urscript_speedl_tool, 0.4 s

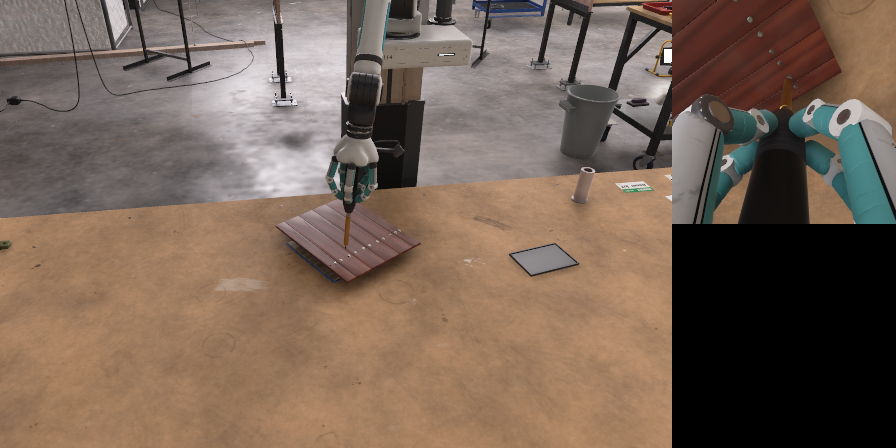R 34 654 1090, -11 99 -12, -73 -16 -66, 27, tips 0 -22 145, 19 -6 145, 12 17 144, -13 18 144, -22 -8 144. Base. Camera 864, 0 56 83, 100 0 0

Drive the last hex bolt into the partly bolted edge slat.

speedl(in_tool([0.005, 0.056, 0.002, 0.16, -0.05, 1.56]), a=5)
rq_move(235)
set_thumb([0.000, 0.000, 0.000])
set_index([0.000, 0.000, 0.000])
set_middle([0.000, 0.000, 0.000])
set_ring([0.000, 0.000, 0.000])
set_little([0.000, 0.000, 0.000])
set_base([0.000, 0.000, 0.000])
